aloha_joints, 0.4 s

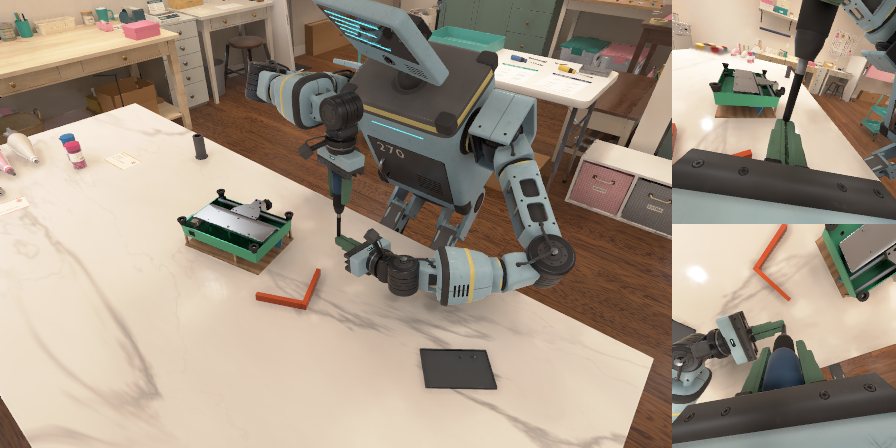R joints 140 8 -88 91 -72 94 -86, 453 34 249, 1 0 -100, -17 -99 0, 34. L joints 85 47 -73 103 -32 45 -88, 456 45 116, -14 -98 -14, -99 14 0, 2. Torso joints 348. Base. Camera 1126 597 827, -61 -52 -60, -65 76 1
[1.489, 0.821, -1.270, 1.794, -0.560, 0.788, -1.542, 0.01, 2.443, 0.136, -1.543, 1.588, -1.257, 1.637, -1.500, 0.31, 0.348, 0.000, 0.000, 0.000]

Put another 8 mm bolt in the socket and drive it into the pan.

[1.491, 0.822, -1.270, 1.796, -0.560, 0.787, -1.540, 0.15, 2.443, 0.137, -1.544, 1.591, -1.259, 1.635, -1.499, 0.00, 0.348, 0.000, 0.000, 0.000]
